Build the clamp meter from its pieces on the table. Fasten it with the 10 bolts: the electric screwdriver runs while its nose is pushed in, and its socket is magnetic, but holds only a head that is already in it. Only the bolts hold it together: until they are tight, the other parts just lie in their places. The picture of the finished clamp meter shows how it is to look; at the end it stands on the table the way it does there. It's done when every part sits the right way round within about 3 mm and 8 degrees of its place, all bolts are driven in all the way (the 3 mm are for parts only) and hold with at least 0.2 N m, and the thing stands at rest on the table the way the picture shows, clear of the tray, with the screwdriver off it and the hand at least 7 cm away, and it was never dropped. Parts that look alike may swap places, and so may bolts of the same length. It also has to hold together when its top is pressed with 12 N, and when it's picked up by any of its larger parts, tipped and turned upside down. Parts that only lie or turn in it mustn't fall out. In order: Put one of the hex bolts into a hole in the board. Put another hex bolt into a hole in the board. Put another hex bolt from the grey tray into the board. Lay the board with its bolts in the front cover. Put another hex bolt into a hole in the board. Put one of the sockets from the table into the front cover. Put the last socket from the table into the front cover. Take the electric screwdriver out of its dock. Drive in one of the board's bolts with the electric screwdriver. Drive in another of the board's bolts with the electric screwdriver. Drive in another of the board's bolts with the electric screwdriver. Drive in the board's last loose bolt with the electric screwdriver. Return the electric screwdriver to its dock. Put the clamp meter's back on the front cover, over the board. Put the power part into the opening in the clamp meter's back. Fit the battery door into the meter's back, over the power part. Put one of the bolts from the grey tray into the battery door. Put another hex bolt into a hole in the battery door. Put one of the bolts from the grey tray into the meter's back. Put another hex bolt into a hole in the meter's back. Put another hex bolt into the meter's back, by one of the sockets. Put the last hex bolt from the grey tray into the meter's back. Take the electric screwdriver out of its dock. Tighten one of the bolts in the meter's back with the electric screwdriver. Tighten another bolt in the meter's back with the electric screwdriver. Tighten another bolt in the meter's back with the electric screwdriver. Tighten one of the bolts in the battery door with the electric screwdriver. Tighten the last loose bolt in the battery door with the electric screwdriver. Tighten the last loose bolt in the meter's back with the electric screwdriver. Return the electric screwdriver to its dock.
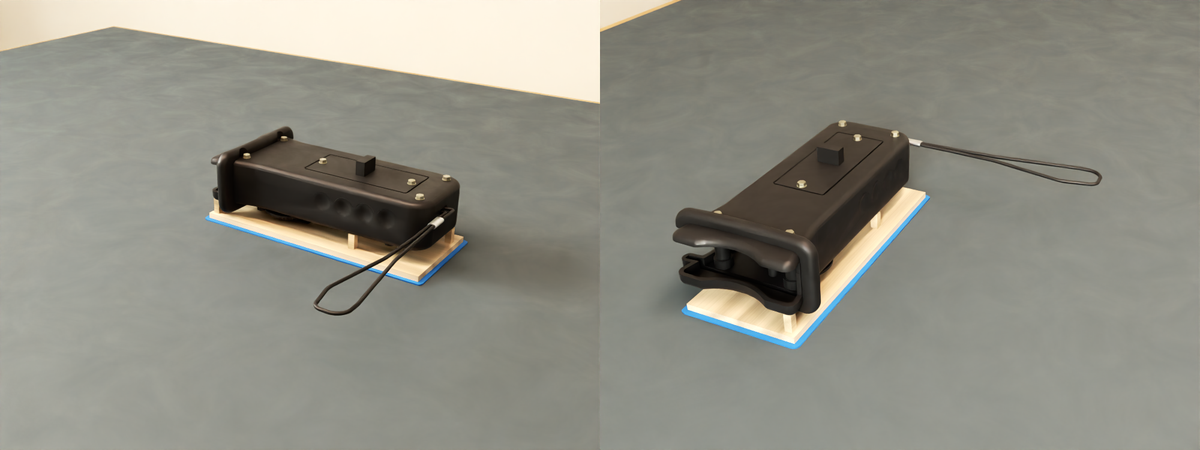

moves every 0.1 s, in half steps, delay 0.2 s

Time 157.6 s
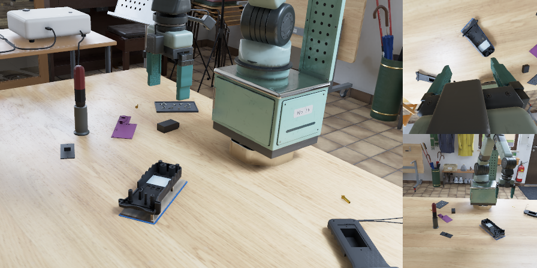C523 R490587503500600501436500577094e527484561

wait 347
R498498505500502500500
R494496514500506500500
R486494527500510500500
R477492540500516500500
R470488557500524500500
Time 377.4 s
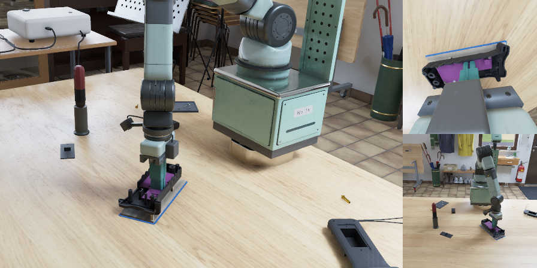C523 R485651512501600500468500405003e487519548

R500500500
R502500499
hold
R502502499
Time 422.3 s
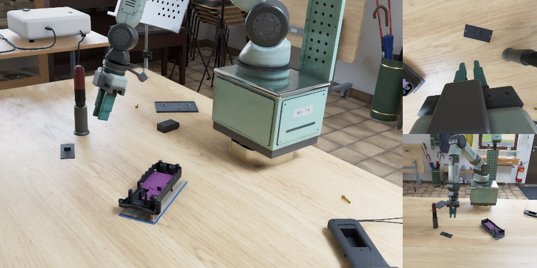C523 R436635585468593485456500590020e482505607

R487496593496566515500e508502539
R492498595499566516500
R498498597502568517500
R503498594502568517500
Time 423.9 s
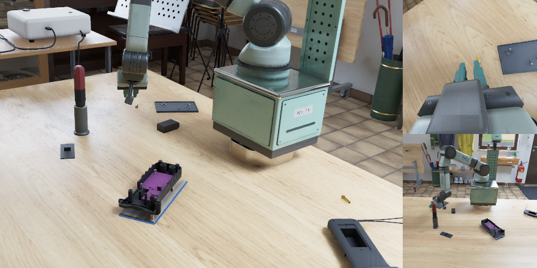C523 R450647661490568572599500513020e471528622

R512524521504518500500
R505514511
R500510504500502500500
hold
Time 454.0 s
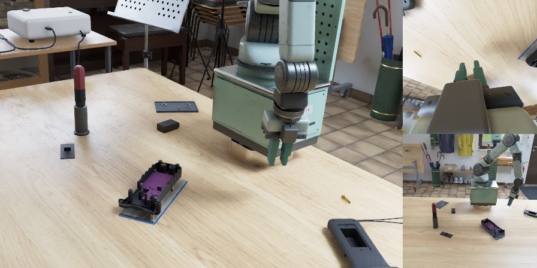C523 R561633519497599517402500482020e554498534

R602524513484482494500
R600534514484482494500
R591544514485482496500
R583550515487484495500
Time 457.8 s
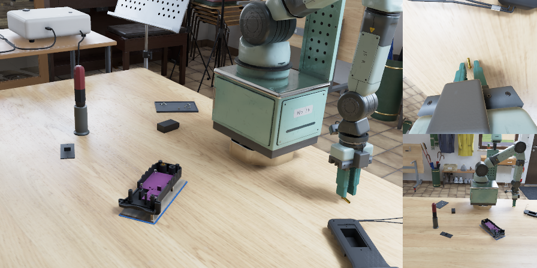C523 R602656525503600493410500456020e600516536

R502526499
hold
R500502500
hold
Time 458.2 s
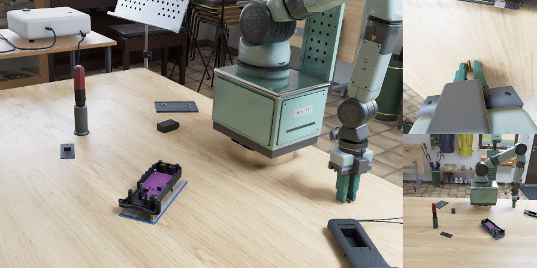C523 R602660525503600493409500458020e602520534

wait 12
R500500500500500500480
hold
hold
hold
hold
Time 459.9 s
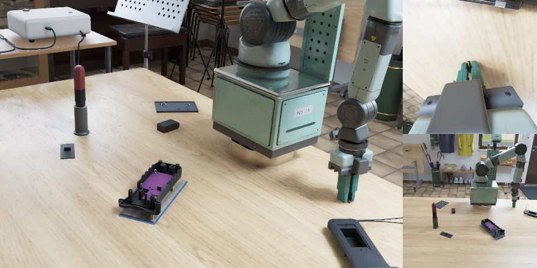C523 R603660525503600493409500458009e602520534

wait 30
R500496500
R500494500
R500490500
R500484500500502500500
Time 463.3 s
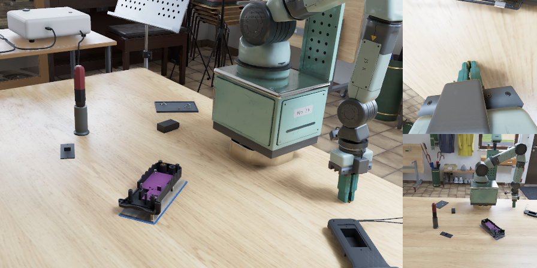C523 R603659525503600493409500458009e601520535

R496478495500504500500
R487472491500510500500
R473466482500518500500
R458462473500528500500
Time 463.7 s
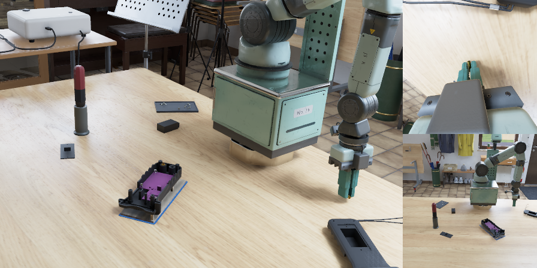C523 R601654524503600492407500463009e598515536

R441458462500540500500
R425458456500550500500
R414462455500556500500
R406470457500560500500
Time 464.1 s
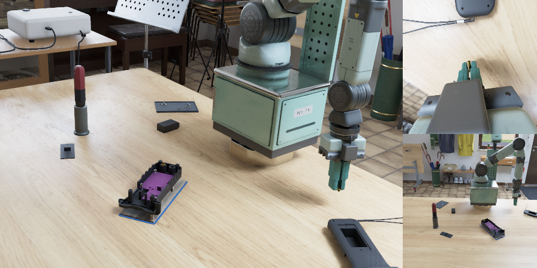C523 R589646517501600492401500489009e585507534

R399482456501562502500
R400494457501562502500
R398500463500562500500
R395502466500560500500
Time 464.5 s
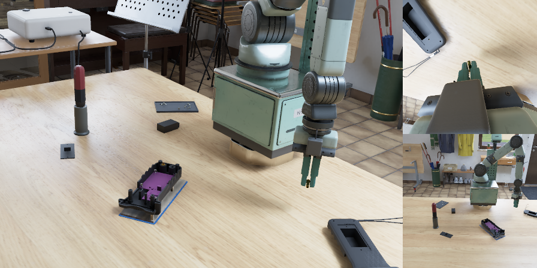C523 R568642507497600493406499534009e570504530

R395502471500552500500
R389502473498544501500
R390504475498534501500
R390508475500524500500
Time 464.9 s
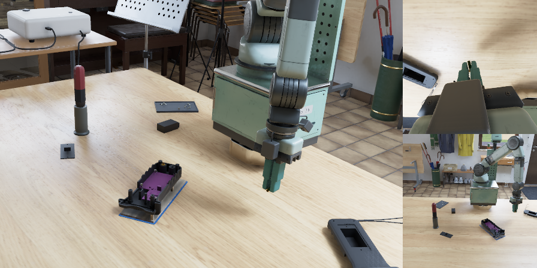C523 R541642500494600495429500571009e554505527

R400518477500514500500
R404530484
R413538491
R422542495
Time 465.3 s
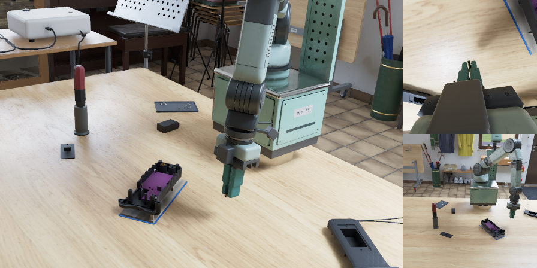C523 R522646497494600496436500577009e537511524

R436544496
R455540495
R474534497
R488526499
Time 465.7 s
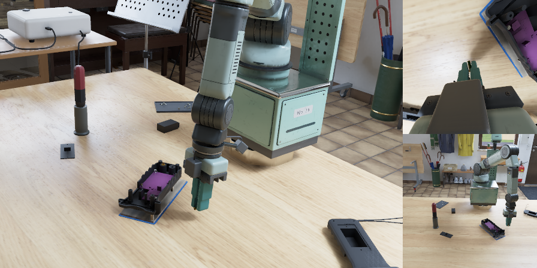C523 R508655496494600495436500577009e524519521

R495518498
R499510498
R500504500500502500500
hold
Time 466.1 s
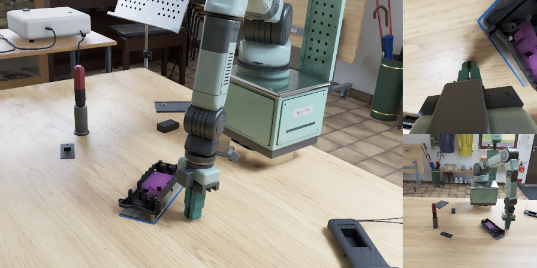C523 R507660495494600495436500577009e522523519

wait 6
R500502500
R499506498
R497506499
hold
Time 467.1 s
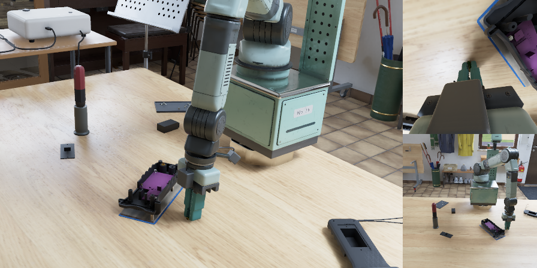C523 R507660495494600495436500577009e522524519

R500500500
hold
hold
hold
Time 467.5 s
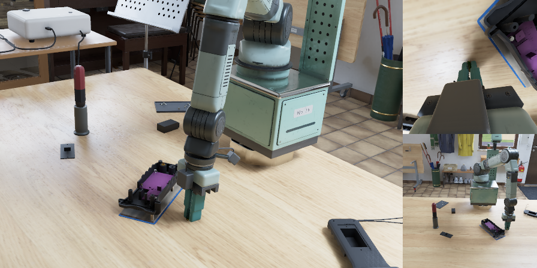C523 R507660495494600495436500577009e522524519

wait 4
R500500500500500500514
R500500500500500500507
hold
hold
hold
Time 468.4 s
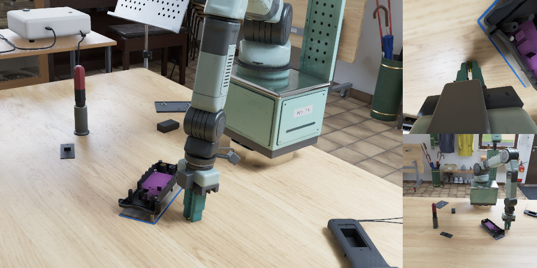C523 R507660495494600495436500577016e522524519

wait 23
R497498499
R498494501
R500494500
R501494502499500503500
R499492503495500504500
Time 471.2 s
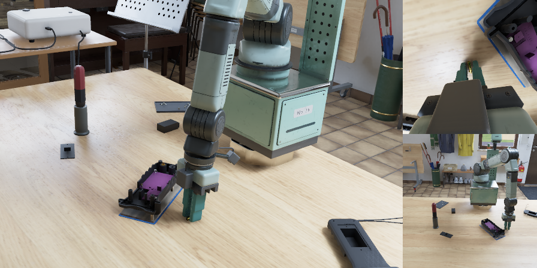C523 R506659495494600495436500577016e522523520

R498492501492500511500
R497492499485500519500
R501494497478500528500
R500494500471500536500
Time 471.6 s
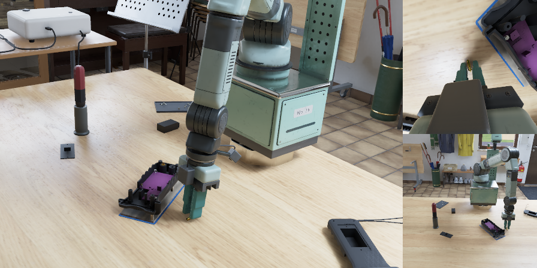C523 R506658496486598489436500577016e528521519

R500494500465500542500
R500492500461500548500
R499492503464500544500
R499494503469500537500
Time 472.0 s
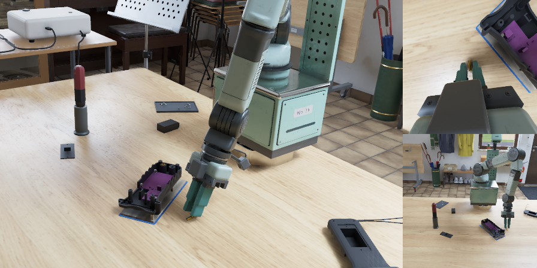C523 R506657495463587469437500577016e552529512

R499496503478500528500
R501498502485500520500
R500500500492502511500
hold
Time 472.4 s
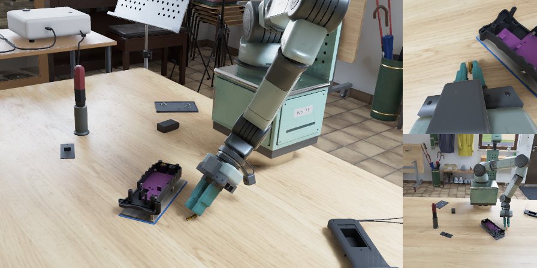C523 R506655496443568454436500577016e567541509

hold
hold
hold
hold
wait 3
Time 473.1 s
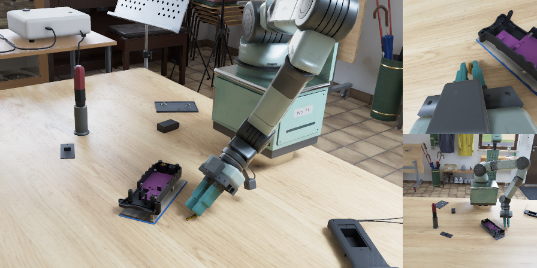C523 R506655496441565453437499578016e568542509

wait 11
R500502500
R502508499
R504514498
R504512498e491510495
hold
hold
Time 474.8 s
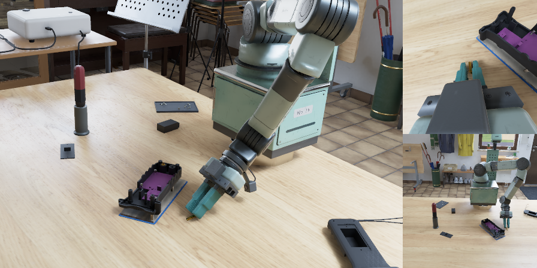C523 R507658496441565453437499578016e568544508

R500500500
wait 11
R500500500500498500484
hold
hold
hold
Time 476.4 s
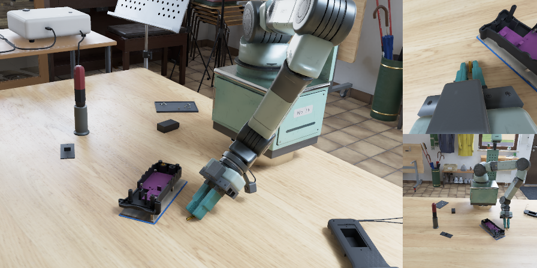C523 R507658496441565452436499577009e567544508

hold
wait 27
R500496500
R500492500
R500488500
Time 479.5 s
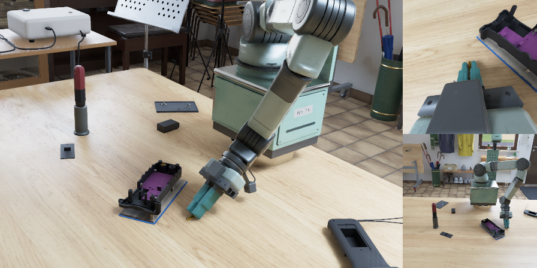C523 R507657496441565452436499577009e567544508

R500484500
R500478500501500497500
R499468503505502496500
R499456503509502496500
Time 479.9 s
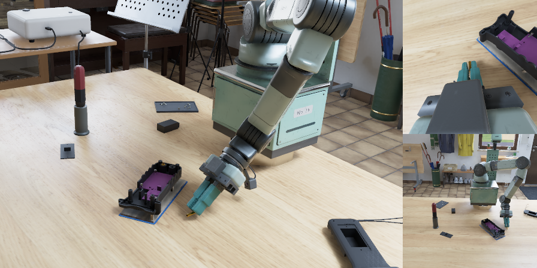C523 R507654496442566452436500577009e566540509

R500444504514500491500
R502434508520500486500
R502428514527500482500
R503422521536498478500
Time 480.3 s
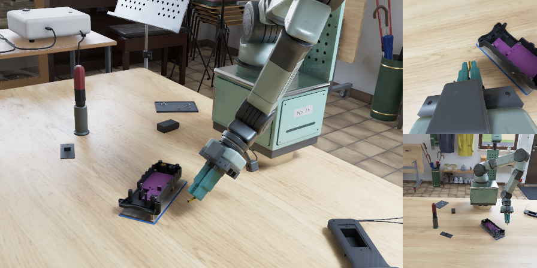C523 R507642497446574459437496577009e563522516

R503430525540494472500
R504446527541492469500
R502464532544490468500
R499478538548486466500
